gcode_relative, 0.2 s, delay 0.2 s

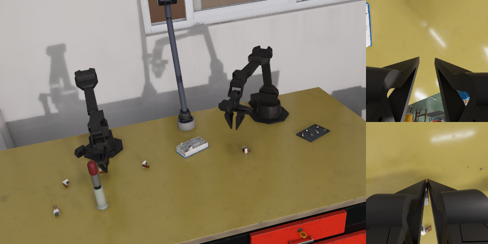R 353 -464 64, -1 -2 -100, 100 -8 -1, 3. L 422 138 192, 16 -17 -97, 74 67 0, 23. Camera 1875 -343 1095, -86 15 -49, 23 97 -10

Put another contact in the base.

T1 G91 G1 X0.2 Y0.7 Z0.6 A0.3 B0.1 C-0.3 S0.0
T2 G91 G1 X0.0 Y0.0 Z0.0 A0.0 B0.0 C0.0 S23.7
